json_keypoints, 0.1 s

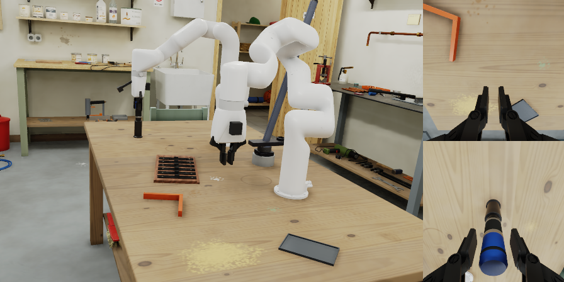R 472 -503 167, 2 0 -100, 0 -100 0, 52. L 380 429 192, 0 0 -100, -100 0 0, 15. Camera 873 1490 560, -37 -89 -27, -93 36 7
{"right": {"points": [469.7, -503.4, 286.8, 471.6, -467.2, 166.8, 471.5, -539.6, 166.8]}, "left": {"points": [380.4, 429.0, 312.3, 362.6, 429.1, 192.4, 397.6, 429.2, 192.3]}}

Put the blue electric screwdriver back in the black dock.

{"right": {"points": [469.0, -502.4, 310.8, 470.7, -466.1, 190.9, 470.6, -538.5, 190.8]}, "left": {"points": [380.2, 429.2, 312.4, 362.4, 429.4, 192.5, 397.4, 429.4, 192.4]}}
